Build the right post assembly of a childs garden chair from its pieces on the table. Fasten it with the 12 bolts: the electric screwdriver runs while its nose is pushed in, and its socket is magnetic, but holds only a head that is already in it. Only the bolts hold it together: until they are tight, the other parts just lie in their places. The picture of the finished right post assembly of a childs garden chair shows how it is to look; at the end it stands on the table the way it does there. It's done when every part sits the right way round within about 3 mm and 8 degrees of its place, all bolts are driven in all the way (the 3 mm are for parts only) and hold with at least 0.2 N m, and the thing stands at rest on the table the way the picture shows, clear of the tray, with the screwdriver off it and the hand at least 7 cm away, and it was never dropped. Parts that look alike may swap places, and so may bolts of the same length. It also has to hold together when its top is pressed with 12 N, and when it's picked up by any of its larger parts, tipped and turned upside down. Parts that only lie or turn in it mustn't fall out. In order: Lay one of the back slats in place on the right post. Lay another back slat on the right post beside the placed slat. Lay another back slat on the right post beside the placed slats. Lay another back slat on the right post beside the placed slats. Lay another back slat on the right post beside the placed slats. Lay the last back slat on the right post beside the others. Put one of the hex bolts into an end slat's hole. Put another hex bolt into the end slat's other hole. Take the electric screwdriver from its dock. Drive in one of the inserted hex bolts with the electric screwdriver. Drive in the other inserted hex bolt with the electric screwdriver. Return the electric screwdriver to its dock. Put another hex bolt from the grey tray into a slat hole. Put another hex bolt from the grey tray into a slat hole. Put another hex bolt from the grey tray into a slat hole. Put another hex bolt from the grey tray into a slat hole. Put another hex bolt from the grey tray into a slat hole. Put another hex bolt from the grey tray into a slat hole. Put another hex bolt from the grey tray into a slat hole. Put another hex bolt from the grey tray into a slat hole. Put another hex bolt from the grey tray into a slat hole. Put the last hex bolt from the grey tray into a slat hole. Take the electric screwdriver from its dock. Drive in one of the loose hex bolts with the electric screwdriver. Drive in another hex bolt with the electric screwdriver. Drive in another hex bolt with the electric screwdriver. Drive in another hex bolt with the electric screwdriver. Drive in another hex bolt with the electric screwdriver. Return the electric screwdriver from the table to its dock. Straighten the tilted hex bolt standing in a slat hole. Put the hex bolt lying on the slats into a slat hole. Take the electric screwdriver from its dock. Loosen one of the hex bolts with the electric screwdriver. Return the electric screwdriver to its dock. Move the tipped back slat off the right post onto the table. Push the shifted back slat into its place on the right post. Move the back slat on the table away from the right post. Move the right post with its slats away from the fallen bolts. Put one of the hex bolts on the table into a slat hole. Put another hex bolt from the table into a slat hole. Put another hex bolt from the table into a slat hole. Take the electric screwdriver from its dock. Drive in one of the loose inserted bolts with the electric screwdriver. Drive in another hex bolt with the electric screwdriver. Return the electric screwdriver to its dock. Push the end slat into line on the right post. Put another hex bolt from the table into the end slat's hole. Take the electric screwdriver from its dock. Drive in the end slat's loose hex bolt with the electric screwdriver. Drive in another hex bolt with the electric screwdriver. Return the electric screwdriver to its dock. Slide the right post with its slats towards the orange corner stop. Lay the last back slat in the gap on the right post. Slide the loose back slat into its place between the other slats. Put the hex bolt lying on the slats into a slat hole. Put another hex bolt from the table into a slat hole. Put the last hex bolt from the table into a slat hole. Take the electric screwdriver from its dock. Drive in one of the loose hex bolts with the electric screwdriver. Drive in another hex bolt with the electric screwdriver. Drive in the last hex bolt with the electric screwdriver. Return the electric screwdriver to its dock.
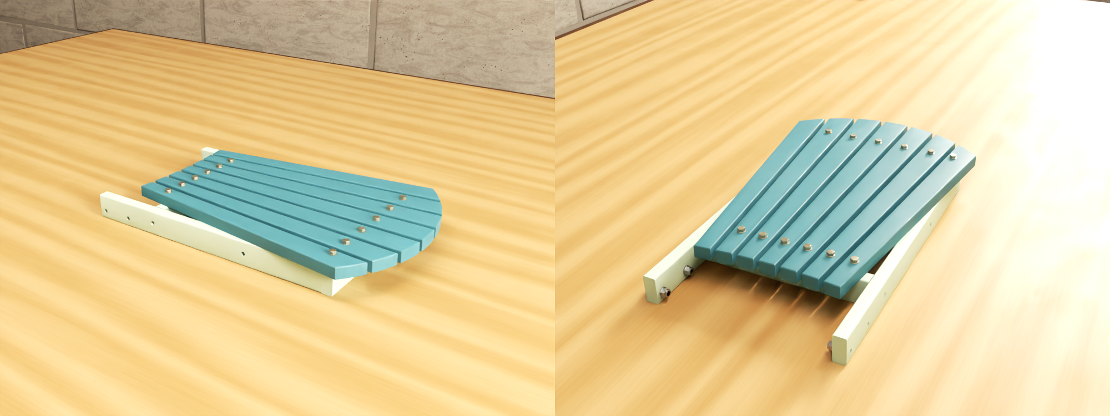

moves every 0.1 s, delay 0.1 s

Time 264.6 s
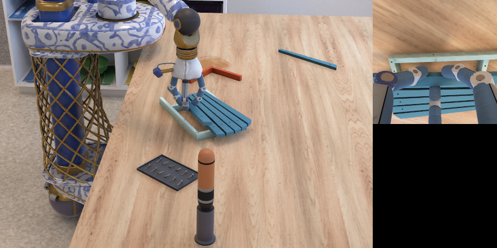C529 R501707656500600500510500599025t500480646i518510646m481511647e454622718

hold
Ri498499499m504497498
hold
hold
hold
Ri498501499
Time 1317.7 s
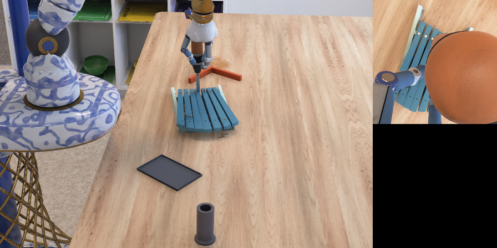C529 R511685683497598521600504495025t500479647i518510647m482510647e457575637

hold
hold
hold
hold
hold
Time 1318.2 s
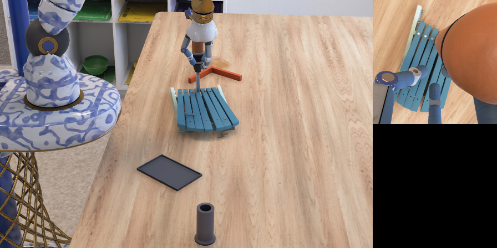C529 R511685683497598521600504495025t500479647i518510647m482510647e457575637

hold
hold
hold
hold
hold
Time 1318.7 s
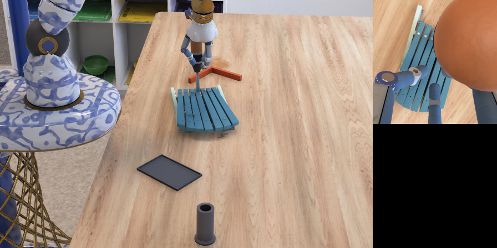C529 R511685683497598521600504495025t500479647i518510647m482510647e457575637

hold
hold
hold
hold
hold
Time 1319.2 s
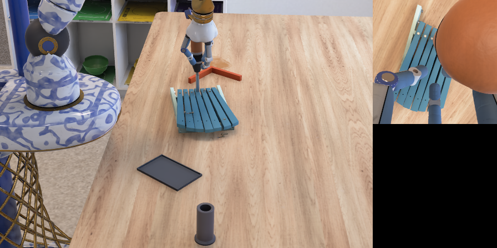C529 R511685683497598521600504495025t500479647i518510647m482510647e457575637

hold
hold
hold
hold
hold
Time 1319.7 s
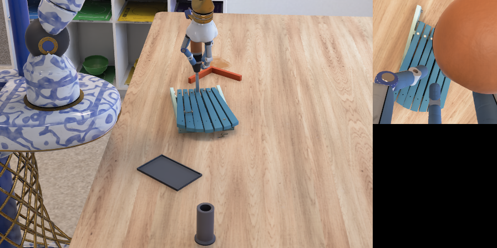C529 R511685683497598521600504495025t500479647i518510647m482510647e457575637

hold
hold
hold
hold
hold
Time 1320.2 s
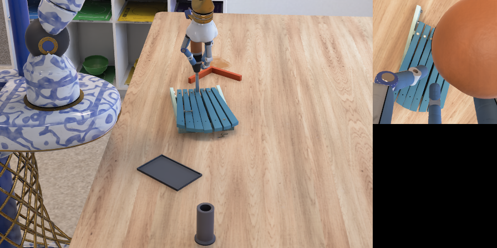C529 R511685683497598521600504495025t500479647i518510647m482510647e457575637

hold
hold
hold
hold
hold
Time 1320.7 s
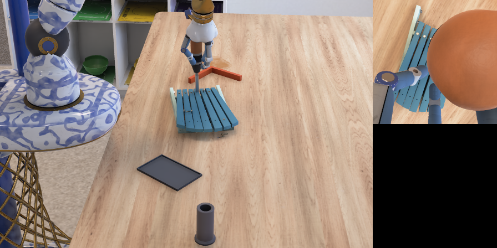C529 R511685683497598521600504495025t500479647i518510647m482510647e457575637

hold
hold
hold
hold
hold
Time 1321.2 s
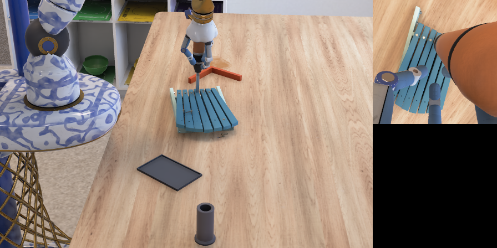C529 R511685683497598521600504495025t500479647i518510647m482510647e457575637

hold
hold
hold
hold
hold
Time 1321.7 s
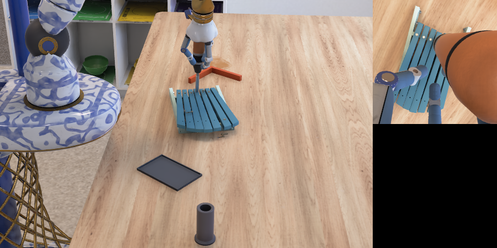C529 R511685683497598521600504495025t500479647i518510647m482510647e457575637

hold
hold
hold
hold
hold
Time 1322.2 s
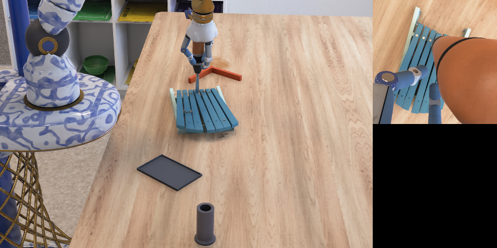C529 R511685683497598521600504495025t500479647i518510647m482510647e457575637

hold
hold
hold
hold
hold
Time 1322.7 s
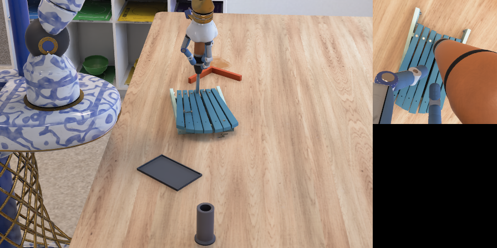C529 R511685683497598521600504495025t500479647i518511647m482510647e457575637

hold
hold
hold
hold
hold
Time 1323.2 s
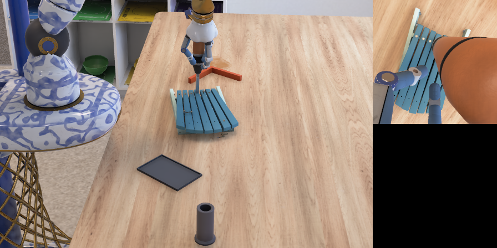C529 R511685683497598521600504495025t500479647i518511647m482510647e457575637

hold
hold
hold
hold
hold
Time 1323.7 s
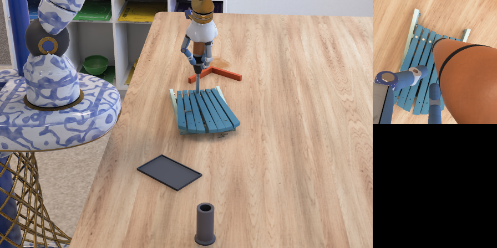C529 R511685683497598521600504495025t500479647i518510647m482510647e457575637

hold
hold
hold
hold
hold
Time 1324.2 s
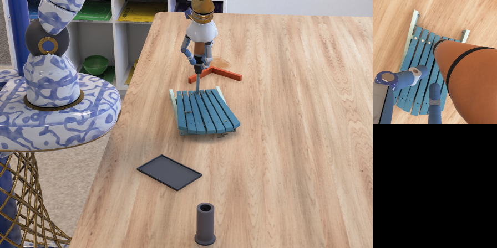C529 R511685683497598521600504495025t500479647i517511647m482510647e457575637

hold
hold
hold
hold
R500500498
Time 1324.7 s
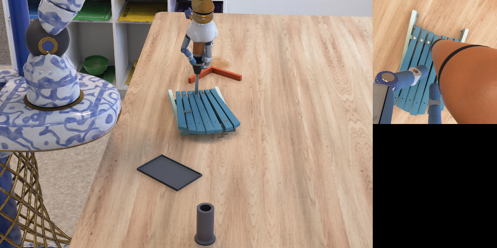C529 R511685683497598521600504495025t500479647i517510647m482510647e457575637

R500499490
R500500501
R500500506
hold
hold
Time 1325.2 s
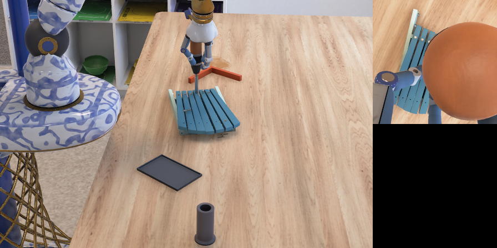C529 R511686683497598521600504495025t500479647i517510647m482510647e457575637

hold
hold
hold
hold
hold
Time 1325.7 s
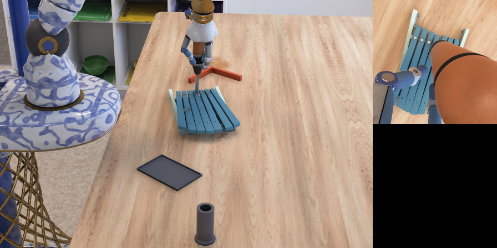C529 R511685683497598521600504495025t500479647i517510647m482510647e457575637

hold
hold
hold
hold
hold
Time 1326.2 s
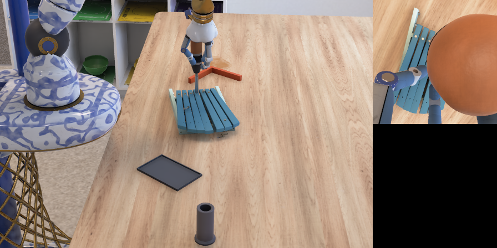C529 R511685683497598521600504495025t500479647i517510647m482510647e457575637

hold
hold
hold
hold
hold
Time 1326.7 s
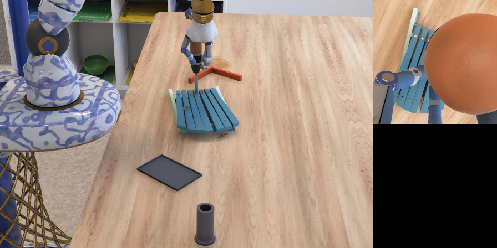C529 R511685683497598521600504495025t500479647i517510647m482510647e457575637

hold
hold
hold
hold
hold
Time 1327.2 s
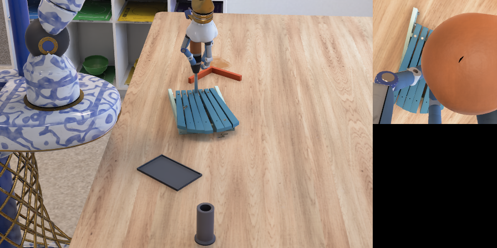C529 R511685683497598521600504495025t500479647i517510647m482510647e457575637

hold
hold
hold
hold
hold
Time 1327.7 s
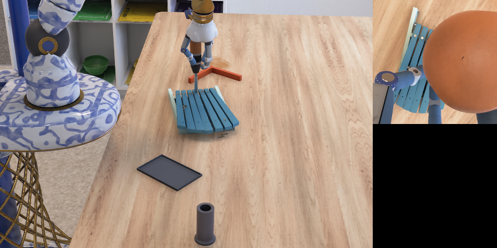C529 R511685683497598521600504495025t500479647i517510647m482510647e457575637

hold
hold
hold
hold
hold
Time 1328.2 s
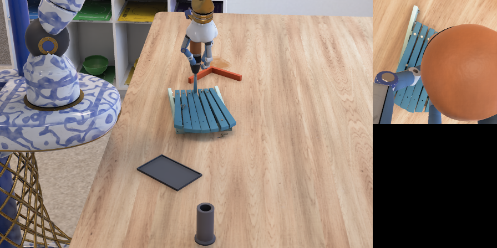C529 R511685683497598521600504495025t500479647i517510647m482510647e457575637

hold
hold
hold
hold
hold
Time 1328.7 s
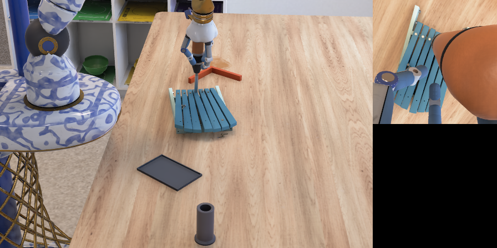C529 R511685683497598521600504495025t500479647i517510647m482510647e457575637

R500499499
R500499492
R500497483
R500487482
R499474486
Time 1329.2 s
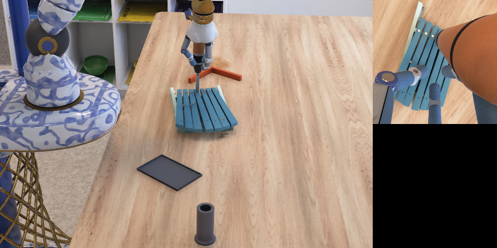C529 R512685678497598521600504495025t500479647i517510647m482510647e455573635

R499464493
R499458497
R500456499
R499456500t500498500i502501500m498501500
R500462502498498500500t500493500i507504500m493504500
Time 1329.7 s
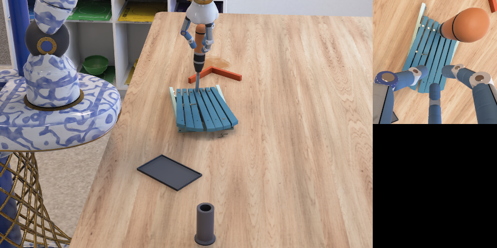C529 R511664676497598522600504495025t500479647i517510647m482510647e445568632

R500470505496496499500t500499500i502501500m498501500
R501479509494494498500t500495500i505503500m495503500
R501486510493493498500t500498500i502501500m498501500
R500491514493493498500t500492500i507504500m494504500
R501493518494494498500t500489500i510506500m490506500
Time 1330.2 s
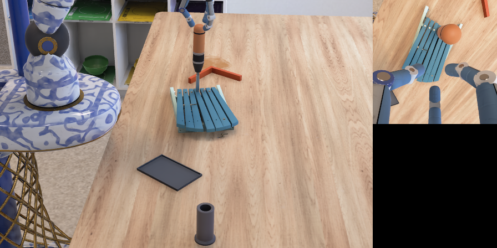C529 R511652679499599513600501503038t500473647i523513647m477513647e443567635

R501496524496497499500t500485500i514508500m486508500
R501500529t500483500i515509500m485509500
R500502529t500482500i516509500m484509500
R500502526t500484500i514508500m486508500
R501502521
